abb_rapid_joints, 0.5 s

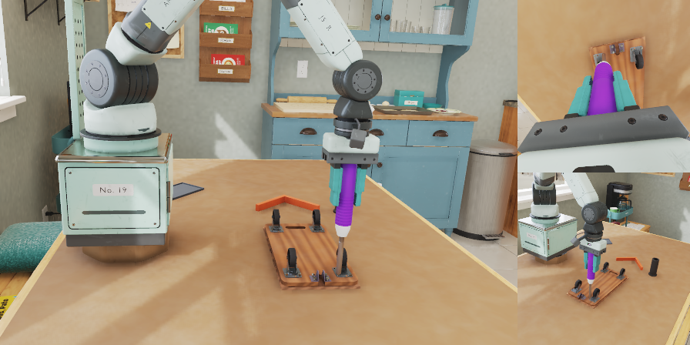R joints 42 41 26 107 -28 39 -87, 437 -208 180, 0 -1 -100, -100 3 0, 32. Camera 144 -1026 453, 14 95 -26, 99 -14 4
MoveAbsJ [41.5,40.8,26.1,106.7,-27.8,38.8,-87.1], vmax, fine, tool0;
g_MoveTo 31.7;

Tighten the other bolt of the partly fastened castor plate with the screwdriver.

MoveAbsJ [41.2,41.3,25.8,106.8,-28.1,38.2,-86.7], vmax, fine, tool0;
g_MoveTo 0.4;
